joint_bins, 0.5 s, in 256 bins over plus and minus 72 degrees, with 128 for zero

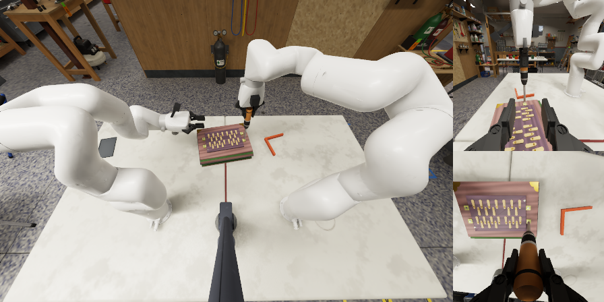R joints 26 -8 4 115 1 75 19, 432 -109 297, -2 1 -100, 18 -98 -1, 31. L joints 1 1 -8 145 84 94 -146, 412 122 257, 0 -100 1, -100 0 1, 40. Camera -91 -1 794, 53 -1 -85, -1 -100 0

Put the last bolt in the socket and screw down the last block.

128 128 128 129 128 127 128 0 128 128 128 128 128 128 128 115
